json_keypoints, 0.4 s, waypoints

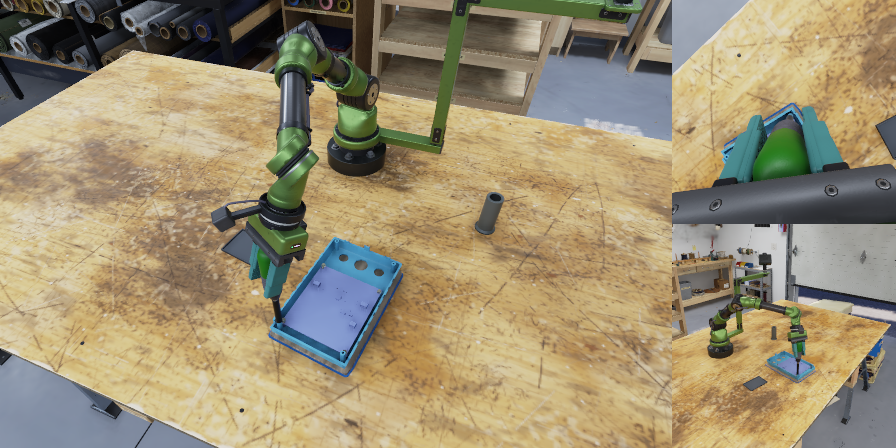R 595 44 940, 31 -18 -94, -50 -87 0, 37. Camera 924 304 1481, -65 -26 -72, -36 93 -2
{"arm": {"points": [558.9, 65.0, 1051.9, 609.7, 68.3, 939.6, 581.3, 19.0, 939.7]}}

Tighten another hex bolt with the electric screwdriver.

{"arm": {"points": [558.9, 64.9, 1037.6, 605.6, 64.9, 924.6, 581.9, 23.8, 924.8]}}
